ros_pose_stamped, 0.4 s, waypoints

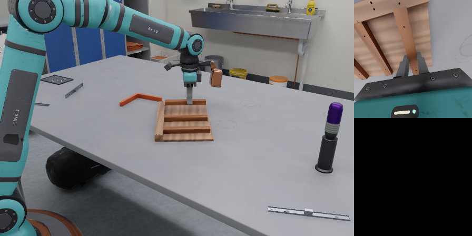R 796 56 51, 0 0 -100, 53 85 0, 21. Base. Camera 89 -969 526, 49 77 -41, 84 -54 -1
pose: {position: {x: 0.7961, y: 0.0559, z: 0.0505}, orientation: {x: 0.274, y: 0.962, z: 0.000, w: 0.001}}
gripper: {position: 0.0213}
base: {forward: 0.0000, left: 0.0000, turn_left: 0.000}

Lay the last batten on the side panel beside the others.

pose: {position: {x: 0.7953, y: 0.0544, z: 0.0371}, orientation: {x: 0.274, y: 0.962, z: -0.005, w: 0.000}}
gripper: {position: 0.0115}
